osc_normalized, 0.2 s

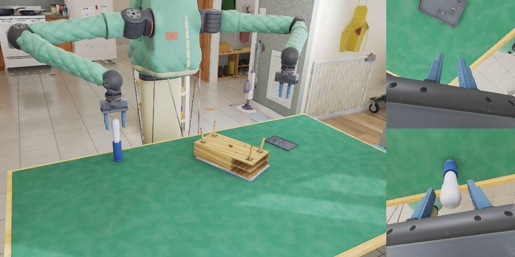R 513 -475 173, 0 -1 -100, -1 -100 1, 62. L 615 396 231, 0 0 -100, -89 -45 0, 28. Base. Camera 1829 -773 766, -81 42 -42, 45 89 2

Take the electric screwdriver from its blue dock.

[-0.002, 0.000, -0.131, 0.001, 0.004, 0.001, 0.00, 0.000, 0.000, 0.000, 0.000, 0.000, 0.000, 0.49, 0.000, 0.000, 0.000]
